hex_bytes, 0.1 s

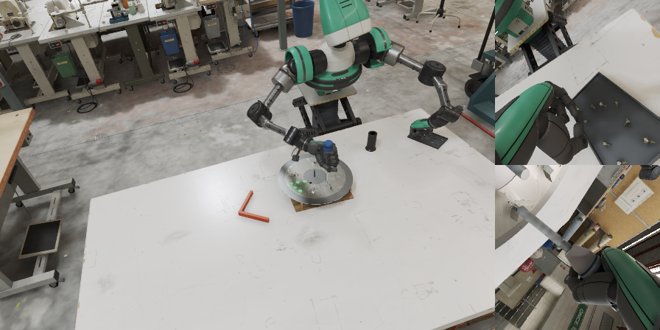R 209 874 931, 18 7 -98, 97 14 19, 0, tips 36 64 103, 20 37 70, 6 35 70, -9 31 65, -21 30 63. L 675 1051 1274, 0 100 0, 49 0 -87, 3, tips 17 -34 106, 18 -60 108, 6 -43 74, -10 -40 66, -21 -39 59. Base. Camera 1064, -8 66 75, 99 13 0

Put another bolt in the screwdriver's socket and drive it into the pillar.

80D809810800800800FFF800800800800800800800800800800800800800800800800800800800800800F8D800800800800800800800800800800800800800800800800800800
